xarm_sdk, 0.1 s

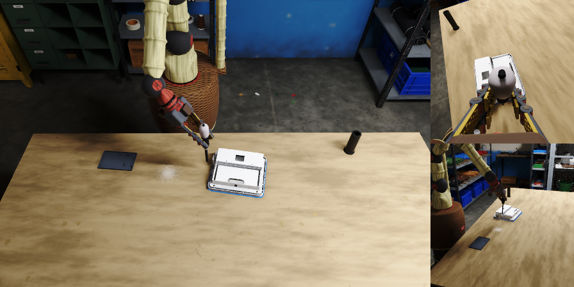R 536 130 971, 17 61 -77, 93 -36 -8, 29. Base. Camera 1373 171 1893, -66 0 -75, 0 100 0
arm.set_servo_cartesian([535.7, 130.0, 971.1, -174.0, -38.8, 65.3])
arm.set_gripper_position(188)
base.move(0.0, 0.0, 0.0)

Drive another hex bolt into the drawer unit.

arm.set_servo_cartesian([525.1, 150.3, 954.6, -181.2, -41.3, 75.5])
arm.set_gripper_position(0)
